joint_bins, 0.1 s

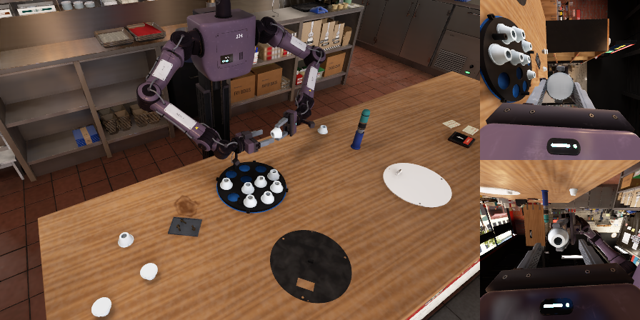R joints 57 51 -90 86 -3 54 49, 501 -46 181, 0 100 -4, -100 -1 -9, 75. L joints 44 54 -83 99 11 29 -42, 502 20 182, 34 -94 0, -11 -4 99, 54. Torso joints 732. Base. Camera 1357 -681 928, -66 39 -64, 51 86 0

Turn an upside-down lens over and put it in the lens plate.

128 127 128 127 128 130 128 166 127 128 128 128 129 128 129 106 128 128 128 128
